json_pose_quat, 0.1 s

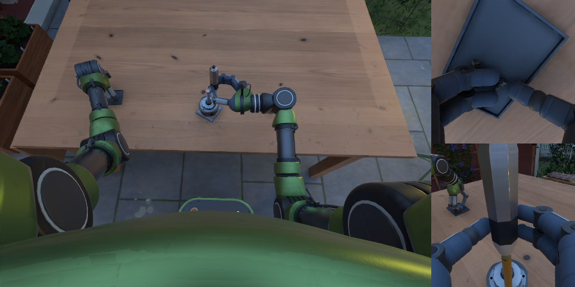R 542 18 225, 62 78 -12, 79 -62 4, 22, tips 0 -19 144, 12 20 146, -12 20 145. L 638 502 5, 0 -1 -100, 85 53 -1, 7, tips 0 13 128, 12 -12 130, -12 -11 129. Base. Camera 90 3 825, 36 1 -93, 3 -100 0
{"right": {"position": [0.542, 0.018, 0.225], "rotation": [0.275, -0.668, -0.340, -0.602], "gripper": 0.022, "thumb": [0.000, -0.019, 0.144], "index": [0.012, 0.020, 0.146], "middle": [-0.012, 0.020, 0.145]}, "left": {"position": [0.638, 0.502, 0.005], "rotation": [0.001, 0.485, 0.875, -0.004], "gripper": 0.007, "thumb": [0.000, 0.013, 0.128], "index": [0.012, -0.012, 0.130], "middle": [-0.012, -0.011, 0.129]}, "base": [0.000, 0.000, 0.000]}

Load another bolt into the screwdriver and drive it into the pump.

{"right": {"gripper": 0.007, "thumb": [0.000, 0.003, 0.134], "index": [0.012, -0.002, 0.137], "middle": [-0.012, 0.001, 0.138]}, "left": {"position": [0.638, 0.498, 0.020], "rotation": [0.000, 0.458, 0.889, -0.005], "gripper": 0.009, "thumb": [0.000, 0.012, 0.128], "index": [0.012, -0.013, 0.130], "middle": [-0.012, -0.012, 0.129]}}
